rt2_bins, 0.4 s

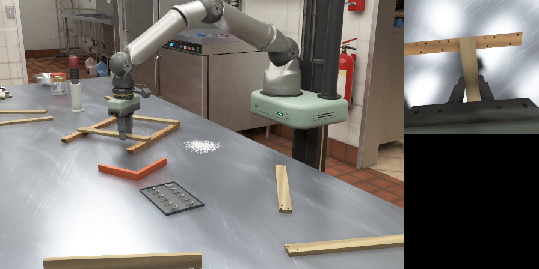R 708 50 27, 0 0 -100, 81 58 0, 27. Base. Camera 1177 1358 455, -47 -83 -30, -87 50 0

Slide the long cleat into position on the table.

0 101 122 128 127 128 77 216 128 128 128
